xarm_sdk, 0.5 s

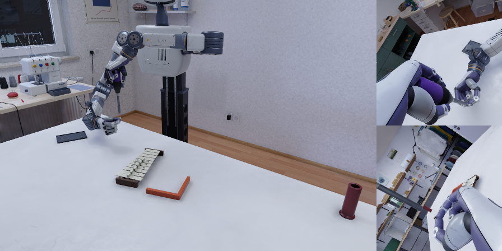R 498 -9 146, -34 93 17, 94 34 0, 0, tips 18 40 106, 19 52 108, 7 45 63, -10 43 56, -22 42 51. L 504 -16 321, 0 1 -100, -49 87 1, 27, tips 14 -23 124, 23 -65 125, 6 -65 125, -10 -44 56, -22 -42 51. Base. Camera 1510 714 617, -87 -33 -38, -36 93 1
right.set_servo_cartesian([498.3, -8.6, 145.7, -1.5, -80.0, -68.4])
right.set_gripper_position(0)
right.move_thumb(17.8, 40.0, 106.0)
right.move_index(19.1, 52.0, 107.8)
right.move_middle(6.7, 44.8, 62.8)
right.move_ring(-10.2, 42.8, 56.1)
right.move_little(-21.8, 41.8, 50.9)
left.set_servo_cartesian([503.9, -16.1, 321.3, 179.5, 0.0, -150.8])
left.set_gripper_position(240)
left.move_thumb(14.4, -22.8, 123.8)
left.move_index(23.4, -64.8, 125.2)
left.move_middle(5.7, -64.9, 125.4)
left.move_ring(-10.2, -43.8, 56.2)
left.move_little(-21.6, -41.8, 50.5)
base.move(0.0, 0.0, 0.0)

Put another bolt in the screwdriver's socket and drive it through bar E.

right.set_servo_cartesian([498.0, -8.6, 145.9, -1.3, -80.0, -68.6])
right.move_thumb(19.9, 57.5, 93.8)
right.move_index(23.3, 35.1, 94.8)
right.move_middle(6.7, 44.8, 62.7)
right.move_ring(-10.4, 43.0, 55.9)
right.move_little(-21.4, 41.8, 50.8)
left.set_servo_cartesian([500.0, -15.9, 305.4, 179.6, 0.0, -150.8])
left.set_gripper_position(104)
left.move_thumb(17.3, -57.8, 110.8)
left.move_index(21.6, -48.9, 120.3)
left.move_middle(5.5, -51.9, 120.4)
left.move_ring(-10.1, -43.5, 55.9)
left.move_little(-21.2, -41.6, 51.2)
base.move(0.0, 0.2, 0.0)
